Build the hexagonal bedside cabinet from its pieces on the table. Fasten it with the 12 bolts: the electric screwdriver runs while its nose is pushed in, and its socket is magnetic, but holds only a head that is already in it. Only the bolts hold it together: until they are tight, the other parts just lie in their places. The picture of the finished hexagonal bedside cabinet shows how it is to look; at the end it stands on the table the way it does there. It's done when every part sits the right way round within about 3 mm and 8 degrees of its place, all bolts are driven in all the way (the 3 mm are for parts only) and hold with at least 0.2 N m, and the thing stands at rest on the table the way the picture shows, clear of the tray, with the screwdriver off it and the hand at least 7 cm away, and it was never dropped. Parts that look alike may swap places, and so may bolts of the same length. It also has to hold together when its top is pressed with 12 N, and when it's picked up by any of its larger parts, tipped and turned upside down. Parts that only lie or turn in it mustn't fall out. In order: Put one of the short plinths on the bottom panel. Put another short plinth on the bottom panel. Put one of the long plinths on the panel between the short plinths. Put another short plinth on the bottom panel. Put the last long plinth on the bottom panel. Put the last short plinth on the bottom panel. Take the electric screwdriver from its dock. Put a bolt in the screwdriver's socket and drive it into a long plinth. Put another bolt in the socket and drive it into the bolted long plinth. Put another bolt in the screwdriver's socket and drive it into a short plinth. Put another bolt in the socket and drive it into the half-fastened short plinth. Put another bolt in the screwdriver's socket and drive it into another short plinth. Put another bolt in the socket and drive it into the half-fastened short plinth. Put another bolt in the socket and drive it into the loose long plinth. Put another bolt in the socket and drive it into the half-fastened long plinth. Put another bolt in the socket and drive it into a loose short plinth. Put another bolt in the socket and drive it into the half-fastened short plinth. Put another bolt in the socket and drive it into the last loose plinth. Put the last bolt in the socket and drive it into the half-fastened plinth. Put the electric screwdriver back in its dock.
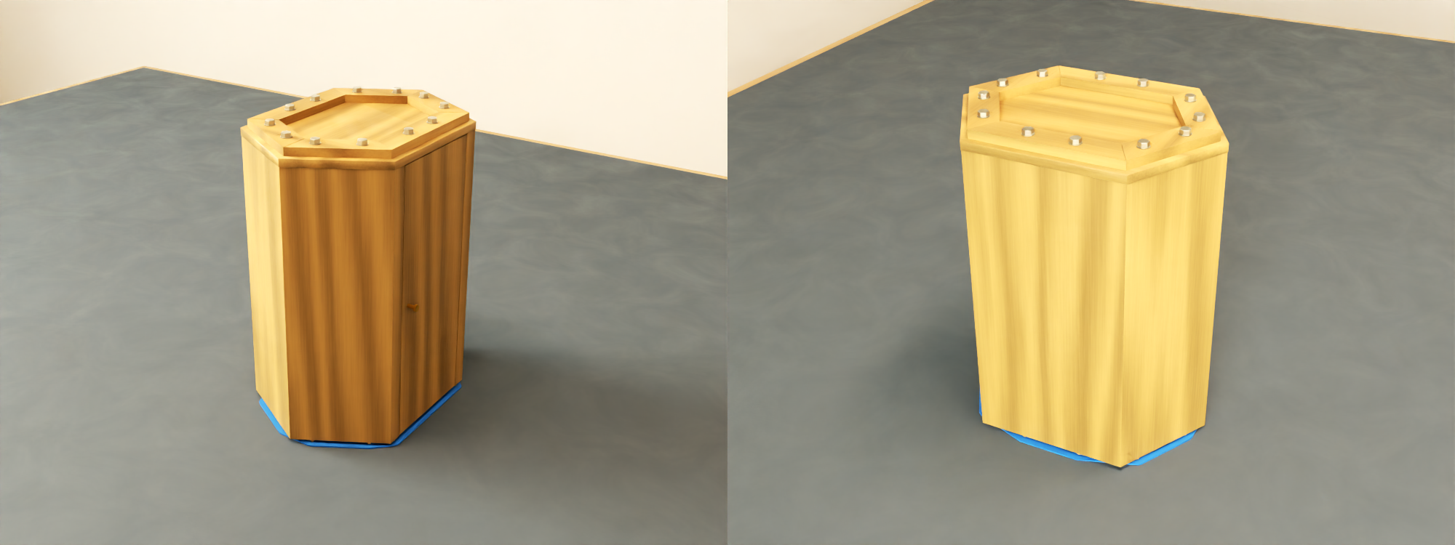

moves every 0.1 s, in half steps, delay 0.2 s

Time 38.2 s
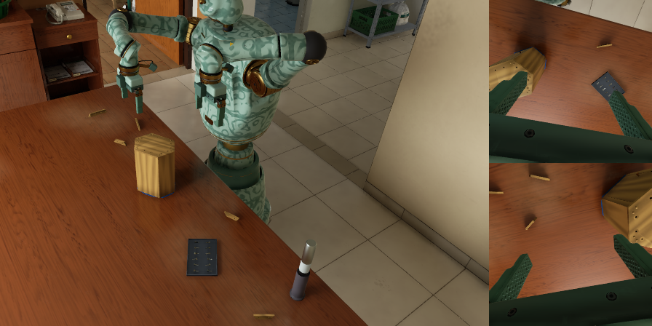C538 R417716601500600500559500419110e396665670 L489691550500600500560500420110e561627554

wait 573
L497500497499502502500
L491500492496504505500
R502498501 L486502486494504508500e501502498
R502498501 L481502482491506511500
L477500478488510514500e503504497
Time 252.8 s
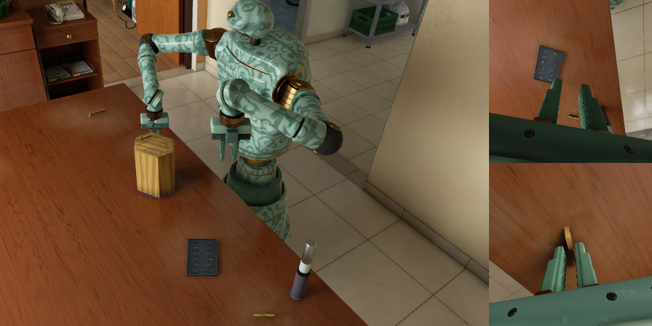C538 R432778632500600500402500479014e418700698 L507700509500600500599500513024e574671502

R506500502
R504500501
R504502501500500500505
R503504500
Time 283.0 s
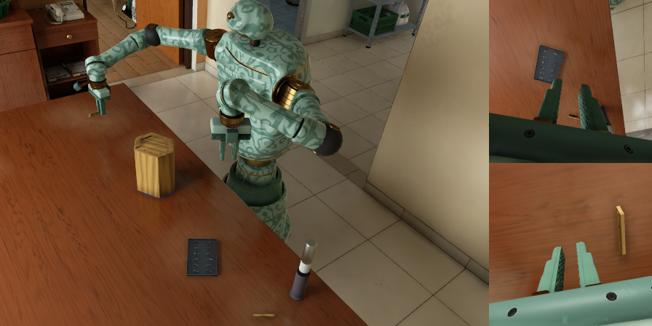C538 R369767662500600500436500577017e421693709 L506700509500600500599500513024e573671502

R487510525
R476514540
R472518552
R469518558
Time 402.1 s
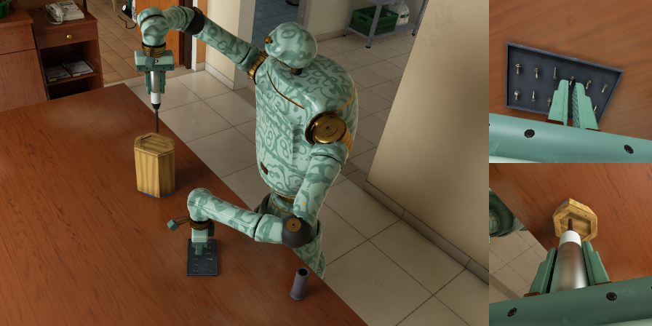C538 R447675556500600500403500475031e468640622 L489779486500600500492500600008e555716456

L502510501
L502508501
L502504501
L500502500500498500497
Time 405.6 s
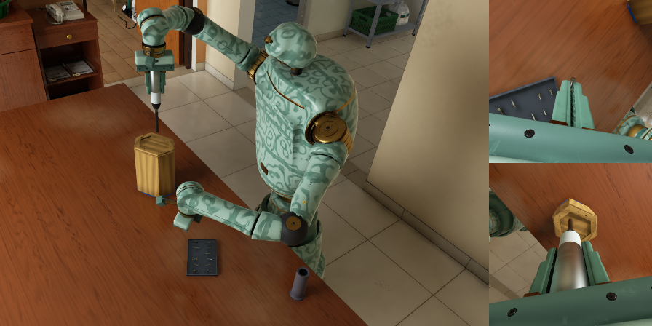C538 R447675556500600500403500475031e468640622 L476758501490588547539460583003e551715457

L464444548540532539500
L467440545540528542500
L465438544540524542500
L464440546539522544500
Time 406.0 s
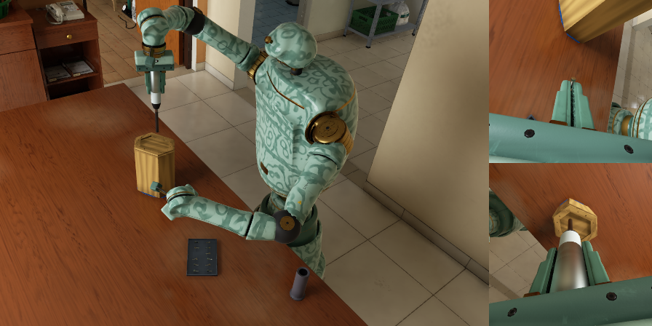C538 R447675556500600500403500475031e468640622 L468747511486566573569453555003e547718461

L464442546538518548500
L465442541540516549500
L469444539538512548500
L471446541535508545500
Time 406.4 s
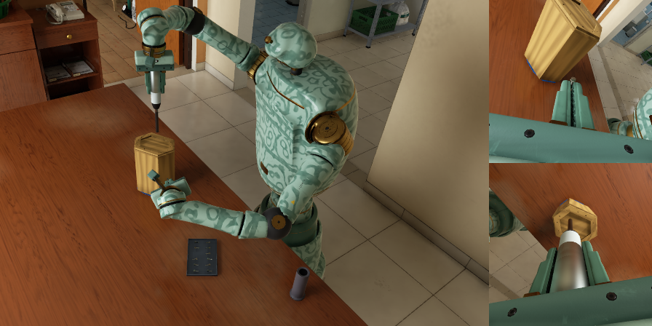C538 R447675556500600500403500475031e468640622 L460734520483537591589467530003e542722467

L473456545529506537500
L477466552521504528500e472516549
L482478555513502519500
L488488558
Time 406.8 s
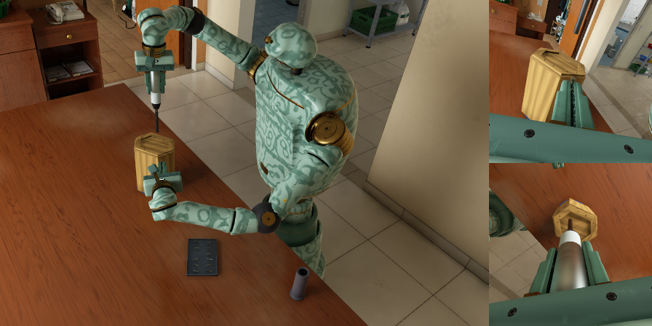C538 R447675556500600500403500475031e468640622 L454723529483508598598491518003e535725476

L491496560503500503500
L494502563
L494504563
L492502562
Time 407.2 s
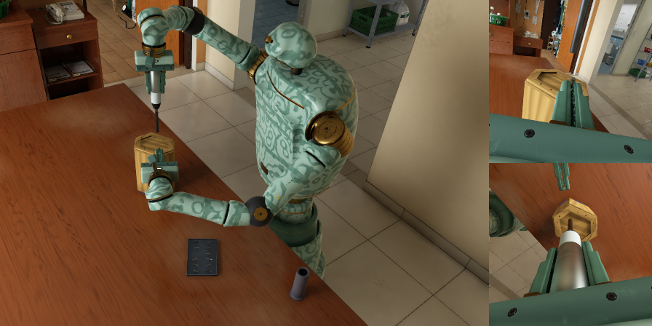C538 R447675556500600500403500475031e468640622 L450720541484500599599499516003e531728485

L491500550
L494498532
L498498514
hold
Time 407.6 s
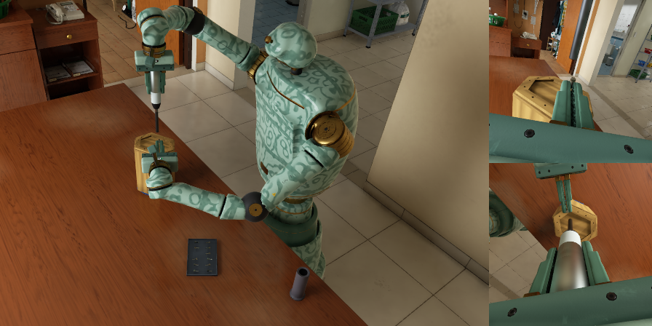C538 R447675556500600500403500475031e468640622 L449721553484500599599499516003e529729491

hold
hold
hold
hold
hold
hold
L502498501
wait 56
L499492504
L495482509
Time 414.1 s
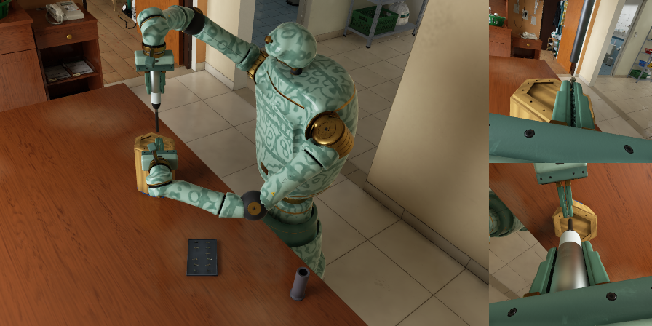C538 R447675556500600500403500475031e468640622 L448721555484500599599499516003e529729492

L494480510
L495484506
L499486502
L501488498
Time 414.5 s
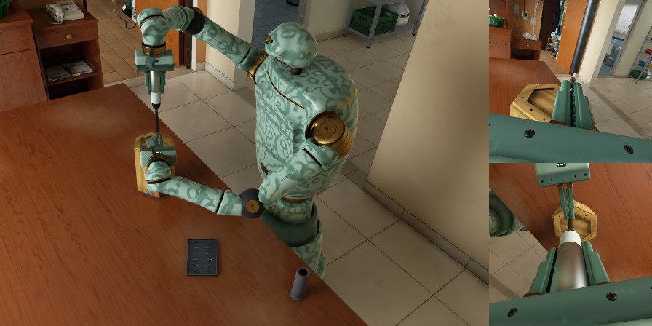C538 R447675556500600500403500475031e468640622 L447718557484500599599499516003e527728493

L501490498
L501490498
L502490501
L502488501
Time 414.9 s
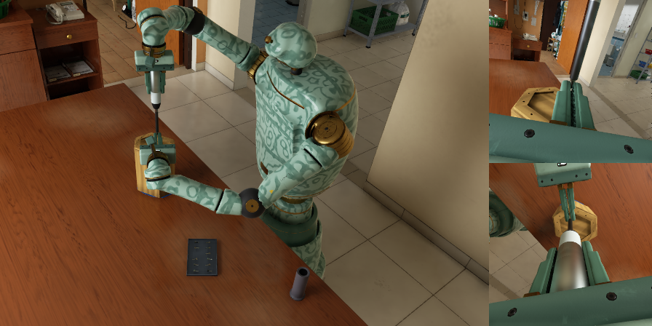C538 R447675556500600500403500475031e468640622 L447716556484500599599499516003e527727492

L503486503502500501509
L503486503
L503488503
hold
